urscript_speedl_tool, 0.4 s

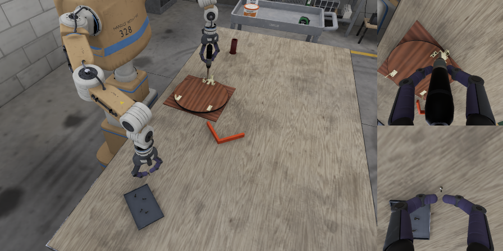R -149 805 525, 1 100 0, 85 -1 53, 9, tips 0 -13 130, 0 12 131. L 115 672 1157, 3 100 -3, 92 -1 40, 24, tips 0 20 146, 0 -20 146. Base. Camera 824, 1 71 70, 100 -1 0

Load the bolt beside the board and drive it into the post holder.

speedl(in_tool([0.000, 0.000, 0.000, 0.00, 0.00, 0.00]), a=5) # right
rq_move(236) # right
set_thumb([0.000, 0.000, 0.000]) # right
set_index([0.000, 0.000, 0.000]) # right
speedl(in_tool([0.000, 0.000, 0.009, 0.00, 0.00, 0.00]), a=5) # left
rq_move(237) # left
set_thumb([0.000, 0.000, 0.000]) # left
set_index([0.000, 0.000, 0.000]) # left
set_base([0.000, 0.000, 0.000])
